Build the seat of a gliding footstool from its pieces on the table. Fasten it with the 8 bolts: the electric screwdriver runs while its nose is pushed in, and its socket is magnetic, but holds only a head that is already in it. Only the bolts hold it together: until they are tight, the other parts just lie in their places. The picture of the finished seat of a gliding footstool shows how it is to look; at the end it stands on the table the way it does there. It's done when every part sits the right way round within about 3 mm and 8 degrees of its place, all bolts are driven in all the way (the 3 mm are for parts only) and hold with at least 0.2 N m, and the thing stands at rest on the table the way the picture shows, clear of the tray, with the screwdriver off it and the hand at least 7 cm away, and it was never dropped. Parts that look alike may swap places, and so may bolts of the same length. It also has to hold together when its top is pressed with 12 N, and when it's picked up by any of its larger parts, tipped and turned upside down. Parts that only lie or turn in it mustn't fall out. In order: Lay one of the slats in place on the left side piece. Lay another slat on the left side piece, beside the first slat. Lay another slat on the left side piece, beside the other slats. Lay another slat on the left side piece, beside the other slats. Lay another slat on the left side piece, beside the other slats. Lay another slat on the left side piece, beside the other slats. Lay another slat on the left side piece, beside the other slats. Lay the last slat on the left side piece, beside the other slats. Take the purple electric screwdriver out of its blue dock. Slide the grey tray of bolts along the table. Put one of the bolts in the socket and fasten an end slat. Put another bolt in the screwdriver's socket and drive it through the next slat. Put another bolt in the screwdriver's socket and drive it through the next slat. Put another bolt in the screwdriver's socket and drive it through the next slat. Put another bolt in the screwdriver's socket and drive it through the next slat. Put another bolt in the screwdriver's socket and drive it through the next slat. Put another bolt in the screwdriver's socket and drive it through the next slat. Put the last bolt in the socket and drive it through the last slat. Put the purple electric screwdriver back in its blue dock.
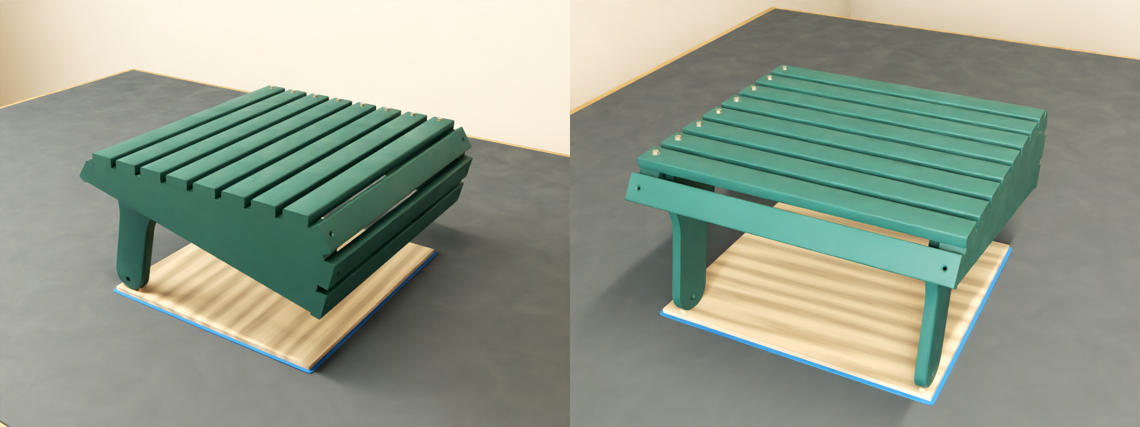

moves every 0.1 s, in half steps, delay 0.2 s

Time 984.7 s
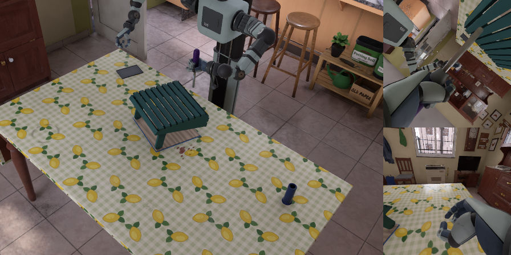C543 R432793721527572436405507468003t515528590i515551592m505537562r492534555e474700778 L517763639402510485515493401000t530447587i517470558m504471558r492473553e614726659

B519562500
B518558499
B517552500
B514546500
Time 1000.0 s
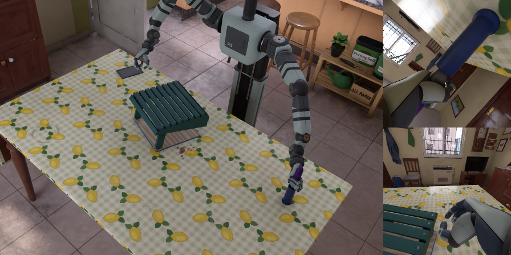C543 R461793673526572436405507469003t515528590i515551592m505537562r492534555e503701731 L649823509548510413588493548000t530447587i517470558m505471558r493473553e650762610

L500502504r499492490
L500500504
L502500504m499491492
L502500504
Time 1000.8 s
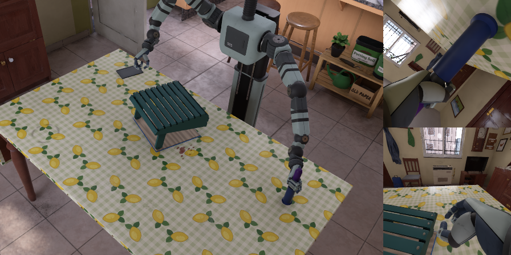C543 R461793674526572436405507469003t515528590i515551592m505537562r492534555e503701731 L649825508548510413588494548000t529447587i516470558m504471558r492473553e648765610

hold
hold
Li502492490
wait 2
Lm501491492
hold
L502498504499500498500t499499500i500497498m500498498r500497498
Lt499507507i500501513m500498504r500498500
Lt497526518i501488537m499489528r499497516
Lt489549518i502459546m499465543r497476541
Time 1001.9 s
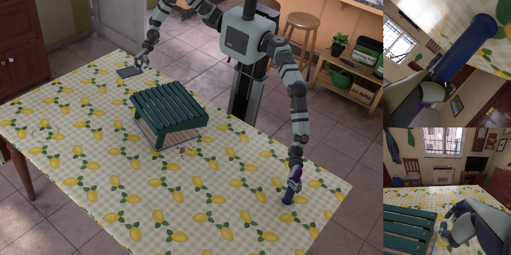C543 R461793674526572436405507469003t515528590i515551592m505537562r492534555e503701731 L649825509549510413587493548000t530448587i517470560m505471559r492473555e648765610

Lt489550510i504443532m498449539r495447544
Lt489536501i500455509m497455520r498441528
Lt491521496i499477497m501471503
Lm501485499r501484499
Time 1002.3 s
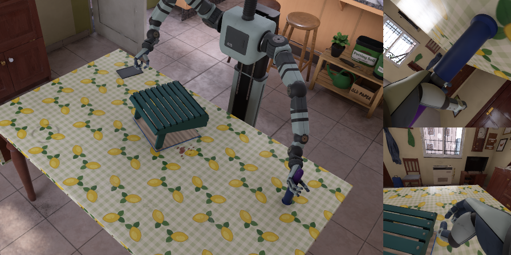C543 R461793674526572435405507469003t515528590i515551592m505537562r492534555e503701731 L649825509549510413587493548055t520496607i520425608m503432605r489439602e648765610

Lr501494499
hold
Lm500499500
hold
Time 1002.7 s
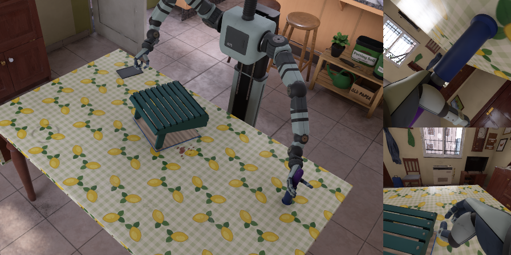C543 R461793674526572436405507469003t515528590i515551592m505537562r492534555e503701731 L649825509549510413587493548081t513510603i518413605m504410605r490410602e648765610

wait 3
R501482506 L499500507
R499464512 L494500514
R501456506 L487496530e509480500
R505462497 L476492545
R504478495 L467490561
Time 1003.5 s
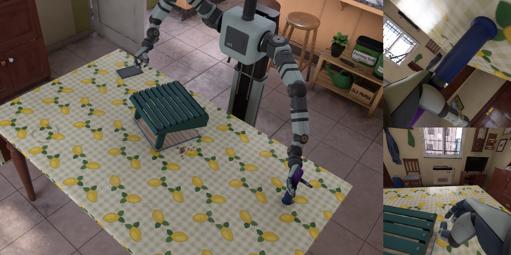C543 R461790674526572436405507469003t515528590i515551592m505537562r492534555e505698732 L648826510549510413587493548081t513511603i518413605m504410605r490410602e649764610

R501492497 L462490573
L462488573
L464490565e502472499
Re501502497 L476492545
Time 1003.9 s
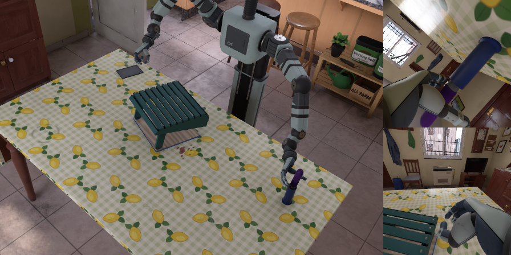C543 R462785673526572436405507469003t515528590i515551592m505537562r492534555e508695732 L643824521548510413587493548081t513511603i518413605m504410605r490410602e651755610

hold
hold
hold
hold
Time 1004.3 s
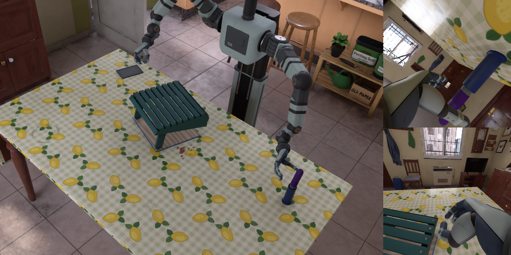C543 R461784673526572436405506469003t515528590i515551592m505537562r492534555e508695732 L637822530548510413587493548081t513511603i518413605m504410605r490410602e650750610

L499496503
hold
hold
hold
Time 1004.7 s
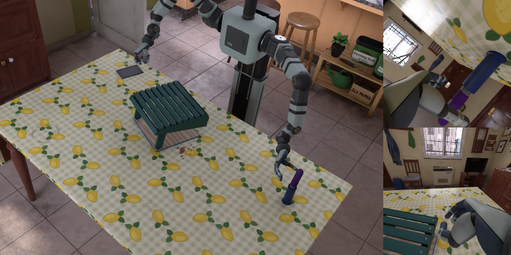C543 R461785673526572436405507469003t515528590i515551592m505537562r492534555e508695732 L638823530548510413587493548081t513511603i518413605m504410605r490410602e650751609

hold
hold
hold
hold
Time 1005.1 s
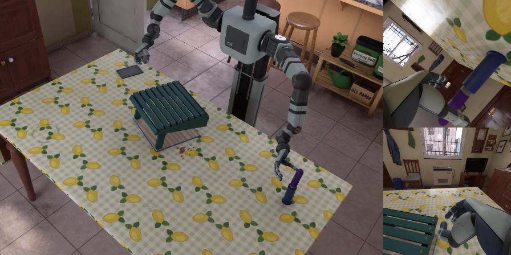C543 R461785673526572436405507469003t515528590i515551592m505537562r492534555e508695732 L637823530548510413587493548081t513511603i518413605m504410605r490410602e650751609

hold
hold
hold
hold
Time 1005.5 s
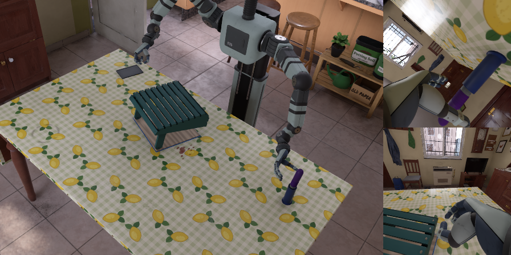C543 R461785673526572436405507469003t515528590i515551592m505537562r492534555e508695732 L637823530548510413587493548081t513511603i518413605m504410605r490410602e650751609

done
